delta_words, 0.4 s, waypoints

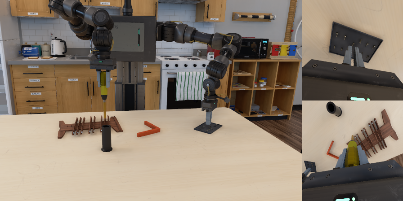R -212 248 1143, 1 100 0, -98 1 19, 29. L 317 471 1278, 0 100 0, -53 0 -85, 8. Base. Camera 503, 1 27 96, 100 -2 0

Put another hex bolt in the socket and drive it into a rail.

R up 1 close 29 L right 1 down 11 away 1 cw 9 open 1 B500500500
